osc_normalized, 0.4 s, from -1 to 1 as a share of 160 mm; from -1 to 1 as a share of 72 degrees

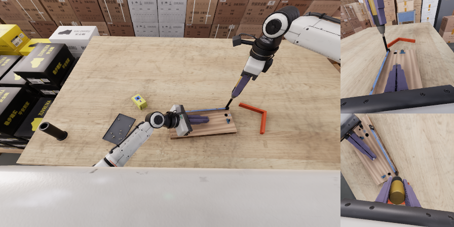R 522 -279 162, 0 0 -100, 87 -50 0, 34. L 443 -161 38, 25 -87 -43, -96 -28 0, 2. Base. Camera 138 1 594, 52 1 -86, 1 -100 0

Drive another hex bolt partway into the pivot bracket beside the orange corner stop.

[-0.002, 0.002, 0.106, 0.000, 0.000, -0.003, 0.62, 0.000, 0.000, 0.000, 0.000, 0.000, 0.000, 0.96, 0.000, 0.000, 0.000]
